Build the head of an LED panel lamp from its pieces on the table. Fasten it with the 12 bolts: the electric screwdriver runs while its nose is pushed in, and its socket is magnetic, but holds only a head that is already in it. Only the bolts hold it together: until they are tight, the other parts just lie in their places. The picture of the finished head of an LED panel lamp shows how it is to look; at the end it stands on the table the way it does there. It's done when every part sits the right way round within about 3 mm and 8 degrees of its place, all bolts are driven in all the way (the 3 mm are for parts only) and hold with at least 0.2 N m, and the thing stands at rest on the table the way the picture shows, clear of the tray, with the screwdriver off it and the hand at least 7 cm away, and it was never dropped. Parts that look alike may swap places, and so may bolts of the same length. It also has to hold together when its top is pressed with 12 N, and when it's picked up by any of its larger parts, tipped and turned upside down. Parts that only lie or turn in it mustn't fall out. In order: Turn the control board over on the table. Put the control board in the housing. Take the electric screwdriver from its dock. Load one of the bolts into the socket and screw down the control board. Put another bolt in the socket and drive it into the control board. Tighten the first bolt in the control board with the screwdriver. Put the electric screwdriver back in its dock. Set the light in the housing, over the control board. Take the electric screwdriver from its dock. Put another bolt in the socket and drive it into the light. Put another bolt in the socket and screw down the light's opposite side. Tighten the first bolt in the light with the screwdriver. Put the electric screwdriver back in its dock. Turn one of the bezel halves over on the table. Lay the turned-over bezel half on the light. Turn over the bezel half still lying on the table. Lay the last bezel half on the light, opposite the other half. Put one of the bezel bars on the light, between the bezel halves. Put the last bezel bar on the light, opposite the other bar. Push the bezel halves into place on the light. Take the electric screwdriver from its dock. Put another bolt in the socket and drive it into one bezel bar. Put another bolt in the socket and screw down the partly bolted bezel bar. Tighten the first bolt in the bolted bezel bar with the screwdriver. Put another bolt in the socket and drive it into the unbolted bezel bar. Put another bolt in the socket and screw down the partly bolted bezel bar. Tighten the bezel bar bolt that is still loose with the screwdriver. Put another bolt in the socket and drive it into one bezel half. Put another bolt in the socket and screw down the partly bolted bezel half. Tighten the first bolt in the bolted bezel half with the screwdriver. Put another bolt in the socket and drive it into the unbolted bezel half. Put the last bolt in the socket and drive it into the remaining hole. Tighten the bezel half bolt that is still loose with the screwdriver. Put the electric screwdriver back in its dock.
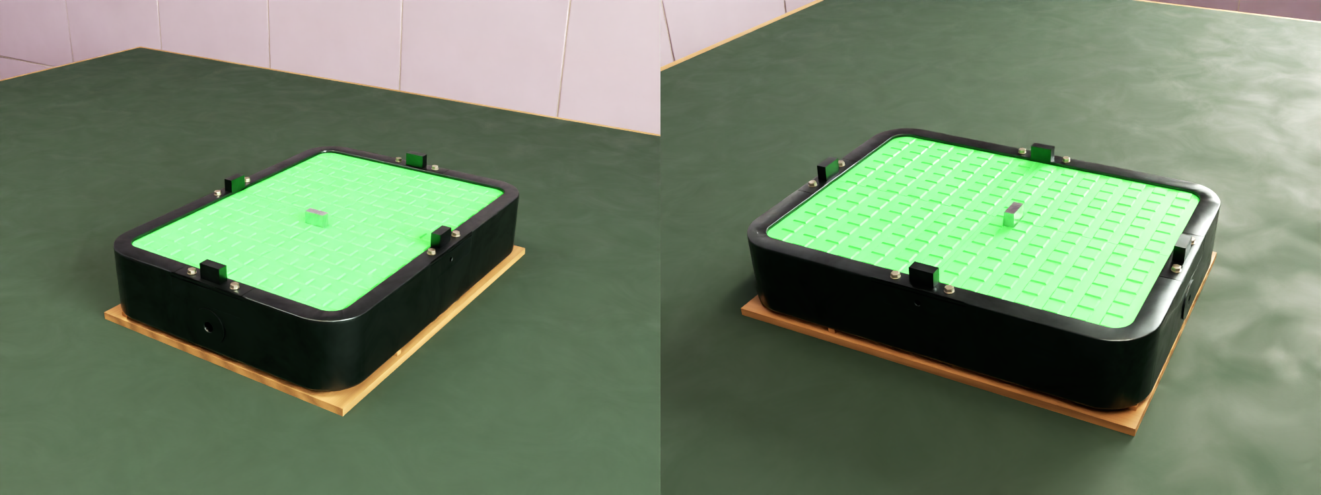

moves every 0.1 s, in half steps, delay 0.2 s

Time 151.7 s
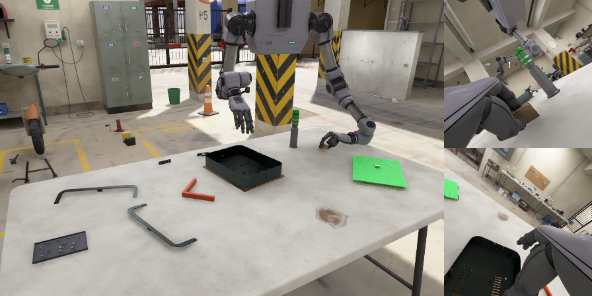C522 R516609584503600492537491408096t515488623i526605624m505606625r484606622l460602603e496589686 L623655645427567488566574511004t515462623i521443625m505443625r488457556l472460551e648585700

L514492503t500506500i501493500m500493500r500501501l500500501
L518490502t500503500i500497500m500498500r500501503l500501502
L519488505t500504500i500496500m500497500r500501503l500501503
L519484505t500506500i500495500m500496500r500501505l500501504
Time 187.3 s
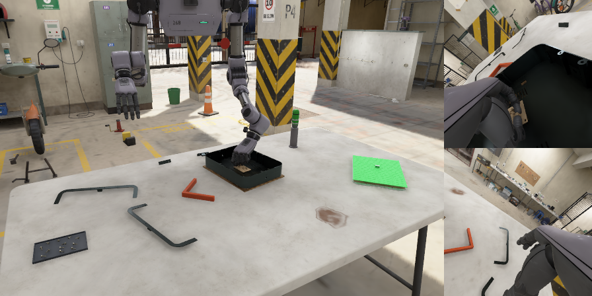C522 R408584551503600492537491408096t515488623i526605624m505606625r484606622l460602603e387565652 L513658590499600494573505568000t516462608i522446609m505455563r488457556l472460551e510566669

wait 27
Lt501496499i499504498
Lt500499500i500501500
Lt500501500i500499500
hold
Lt500501499i500499499
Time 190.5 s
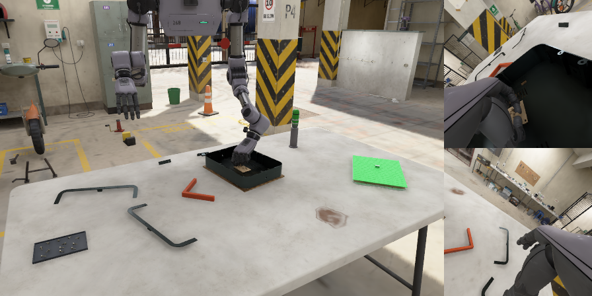C522 R408584551503600492537491408096t515488623i526605624m505606625r484606622l460602603e387565652 L513658590499600494573505568000t515463608i522445610m505455563r488457556l472460551e510566669

hold
Lt500503500i500497500
Li500498500
Lt500501500i500498500m500501502r500501502l500501502
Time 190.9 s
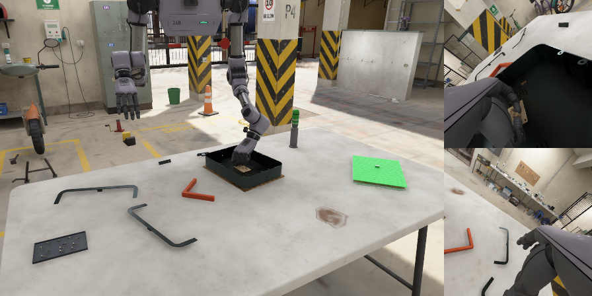C522 R408584551503600492537491408096t515488623i526605624m505606625r484606622l460602603e387565652 L513658590499600494573505568000t515465608i522443609m505455563r488457556l472460551e510566669

Lm500501506r500501505l500501504
Lt500502501i500497501r500501505l500501504
L498498500m500500506r500501505l500501505
L498496501m500500506r500501505
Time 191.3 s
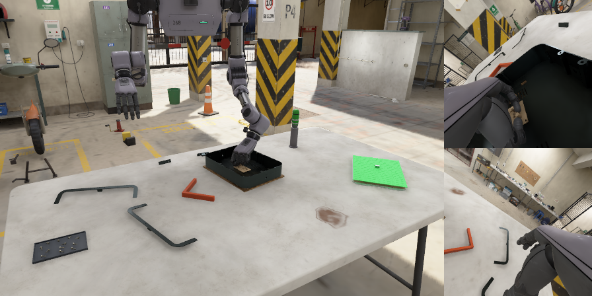C522 R408584551503600492537491408096t515488623i526605624m505606625r484606622l460602603e387565652 L513658590499600494573505568003t515466608i522441609m505456568r488458560l473461555e510566669

L500494502r500501504l500501503
L502488500l500501502
L502478500m500500501r500501501
L500470500
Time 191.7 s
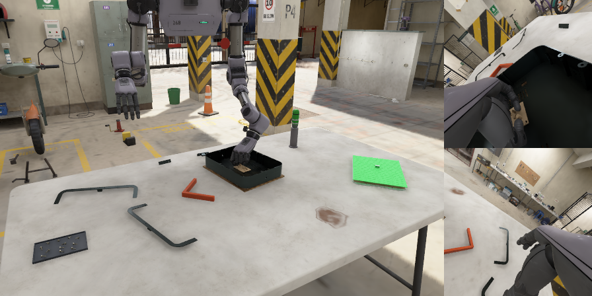C522 R408584551503600492537491408096t515488623i526605624m505606625r484606622l460602603e387565652 L513656590499600494573505568005t515468609i522439610m505456573r489459565l473462559e510566671

L498470500
L499476498
L500488500
L500496500
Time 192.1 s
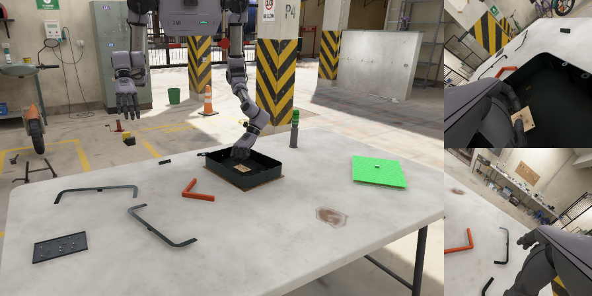C522 R408584551503600492537491408096t515488623i526605624m505606625r484606622l460602603e387565652 L513650590499600494573505568005t515468609i522439610m505456574r489460566l473463559e509566674

hold
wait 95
Lt500501502i500497503m500500502
Lt500510509i501487512m500499515r500501508l500501502
Lt500524515i502470516m500481539r500498529l501503518
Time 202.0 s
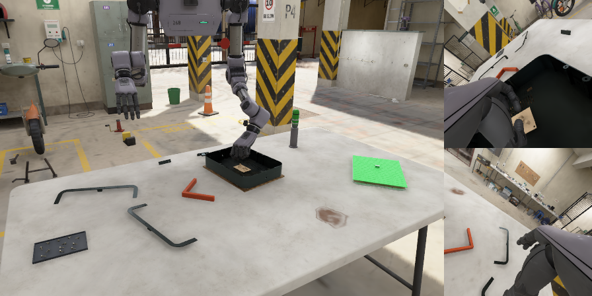C522 R408584551503600492537491408096t515488623i526605624m505606625r484606622l460602603e387565652 L513650590499600494573505568006t515469609i522438611m505456574r489460566l473463559e509566674

Lt500535512i503466510m500457546r498469551l497484542
Lt500531505i502474502m500448531r496442545l490449544
Lm500462510r495444523l487436521
Lt500509498i501494498m500479500r497464503l491456500
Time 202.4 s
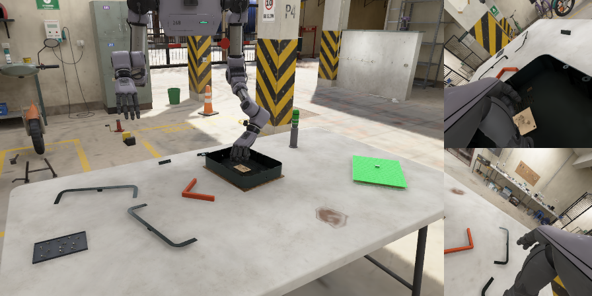C522 R408584551503600492537491408096t515488623i526605624m505606625r484606622l460602603e387565652 L513650590499600494573505568080t515503625i525401626m505417625r487431619l470445605e509566674

Li500497499m500488500r499484498
Ll499495498
Ll499497498
hold
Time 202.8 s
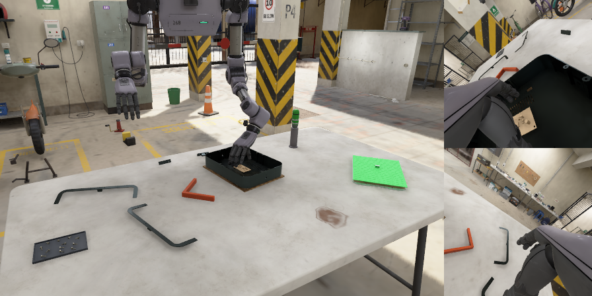C522 R408584551503600492537491408096t515488623i526605624m505606625r484606622l460602603e387565652 L513650590499600494573505568096t515512623i526394624m505394626r484394622l461400604e509566674

hold
L502496500
L506488499500496500500
L512472501500492500500
L520454503500486500500
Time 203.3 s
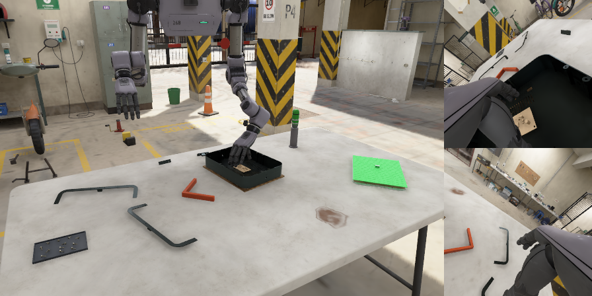C522 R408584551503600492537491408096t515488623i526605624m505606625r484606622l460602603e387565652 L513649590499600494573505568096t515512623i526394624m505393626r484394622l461401605e509566674

L529434507500482502500
L535420507501478502500
R500502500 L538414505501474502500
L539408501500472502500
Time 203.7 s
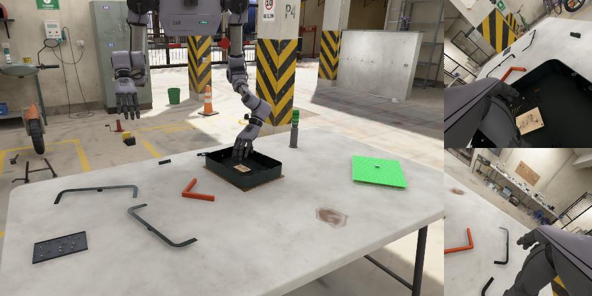C522 R408584551503600492537491408096t515488623i526605624m505606625r484606622l460602603e387565652 L518638591499600494565505576096t515512623i526394624m505393626r484394622l461401605e511565682

L539404499500472502500
L538402497501472502500
L534404494501472502500
R500502500 L534402488500470502500
